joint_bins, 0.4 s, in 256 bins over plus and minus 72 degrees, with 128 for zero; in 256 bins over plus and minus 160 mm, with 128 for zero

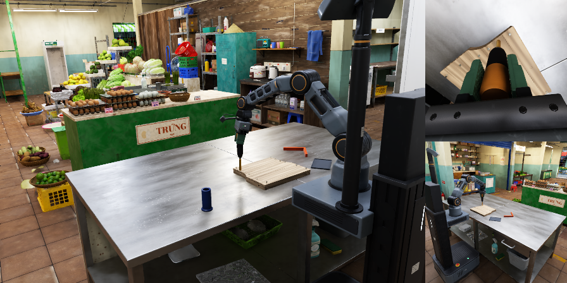R joints -11 36 81 12 56 120, 595 139 945, 8 19 -98, 91 -42 0, 32. Torso joints 455. Base. Camera -700 1111 1415, 81 -51 -28, -54 -84 -4

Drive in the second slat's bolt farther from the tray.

128 128 128 128 128 128 0 128 128 128 128
